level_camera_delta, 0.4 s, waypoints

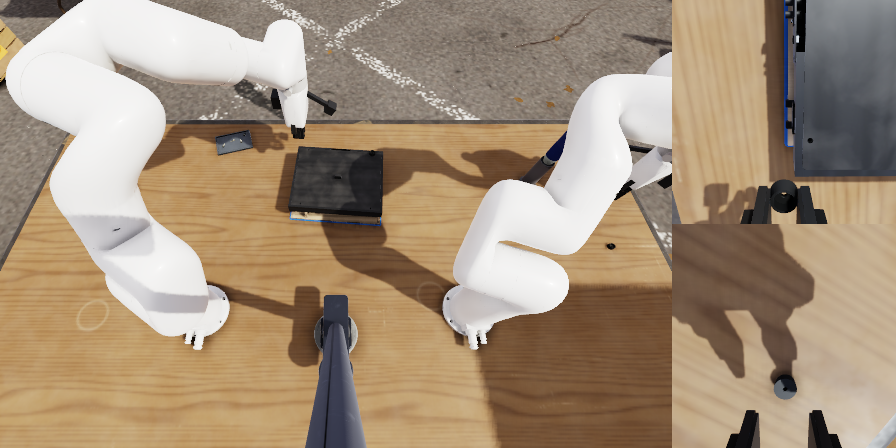R 803 725 480, 0 100 0, 86 0 50, 30. L -106 657 638, 0 100 0, -8 0 -100, 15. Head 0 63. Camera 788, 0 89 45, 100 0 0

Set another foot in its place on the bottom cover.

R500500500 L518510479500500500485 E499500
